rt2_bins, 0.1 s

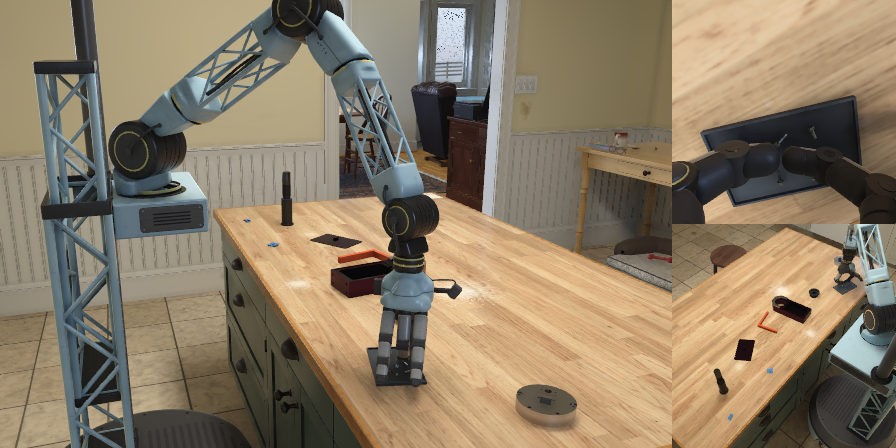R 491 -512 786, -2 -4 -100, -52 -86 4, 1, tips 0 -16 156, 30 118 163, 0 9 158, -30 122 158. Camera -14 -1526 1362, 32 91 -26, 94 -33 0

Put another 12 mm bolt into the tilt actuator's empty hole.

0 128 128 128 127 129 104 255 128 126 130 128 133 124 128 132 130 128 131 126
